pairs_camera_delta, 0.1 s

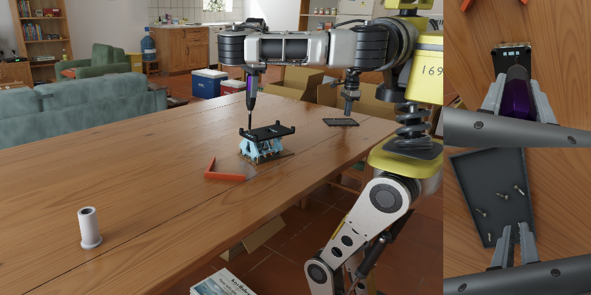R 602 -165 1660, -2 93 36, -7 -37 93, 10. L 101 -188 1179, -2 92 38, -28 -37 89, 32. Base. Camera 520, 1 -92 -38

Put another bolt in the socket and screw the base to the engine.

R: position x=+3 y=+11 z=+7 rotation rx=+1.0 ry=+0.6 rz=-0.1 | L: position x=+0 y=-1 z=-1 rotation rx=+0.2 ry=+0.0 rz=-0.1 grip=-10 | base forward=+0 left=+0 turn_left=+0.0
